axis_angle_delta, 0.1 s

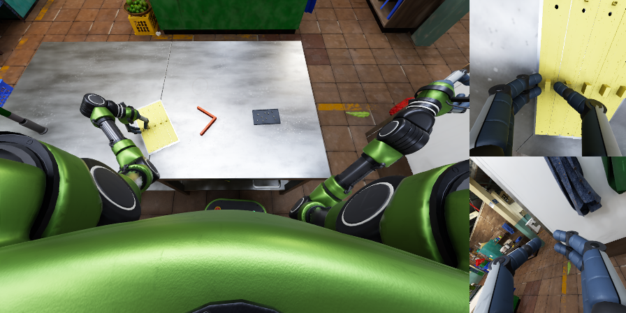R 456 -607 1188, 38 -92 -5, -75 -27 -61, 19, tips 0 -19 145, 12 17 146, -12 17 147. L 509 520 786, 0 0 -100, 53 -85 0, 18, tips 0 18 145, 12 -18 146, -12 -17 146. Base. Camera 89 4 1539, 36 2 -93, 6 -100 0

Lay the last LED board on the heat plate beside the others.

right position: 0.0 0.0 0.0; gripper: 1.9; thumb: 0.0 0.0 0.0; index: 0.0 0.0 0.0; middle: 0.0 0.0 0.0
left position: 0.1 0.0 0.2; gripper: 2.0; thumb: 0.0 0.2 0.0; index: 0.0 -0.1 0.0; middle: 0.0 0.0 0.0
